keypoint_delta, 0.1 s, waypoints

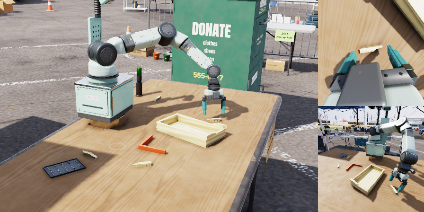R 311 718 1921, 4 98 -20, -98 0 -18, 94. Camera 770, 1 34 94, 100 -2 0

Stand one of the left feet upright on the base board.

R500510505500499500499501503
